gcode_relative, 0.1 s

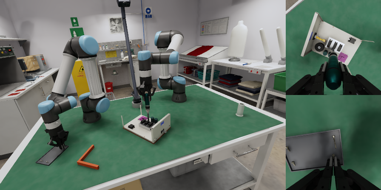R 372 -585 788, 0 0 -100, -76 65 0, 2. L 372 -10 996, 1 -2 -100, -54 -84 1, 30. Camera 1167 -251 1360, -89 24 -38, 29 95 -8

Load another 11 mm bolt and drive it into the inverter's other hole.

T1 G91 G1 X0.0 Y0.0 Z0.0 A0.0 B0.0 C0.0 S0.0
T2 G91 G1 X0.0 Y0.0 Z0.0 A0.0 B0.0 C0.0 S19.9
